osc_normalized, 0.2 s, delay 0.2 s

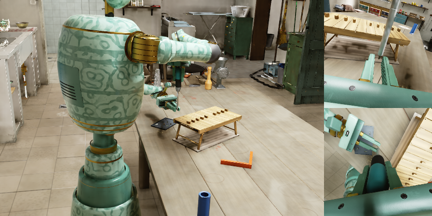R 449 -29 1034, 0 0 -100, 54 -84 0, 31. L 453 -19 864, -17 -97 -17, -98 17 0, 15. Base. Camera -816 -1275 1507, 64 69 -34, 74 -67 2

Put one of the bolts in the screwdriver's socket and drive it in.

[-0.004, 0.000, 0.017, 0.000, 0.000, 0.000, 1.00, 0.000, 0.000, 0.000, 0.000, 0.000, 0.000, 0.72, 0.000, 0.000, 0.000]
